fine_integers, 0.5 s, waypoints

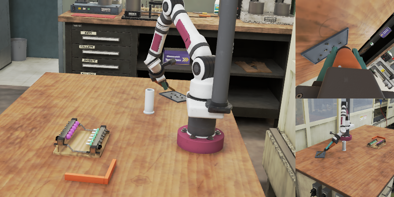R 145 -508 72, -22 -75 -62, 43 -65 63, 32. Camera 150 1472 652, 3 -95 -31, -100 -5 5
14495,-50816,7236,22539,3955,-4938,3238

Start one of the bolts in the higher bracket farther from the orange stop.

25042,-39762,18763,24183,7108,-1636,0
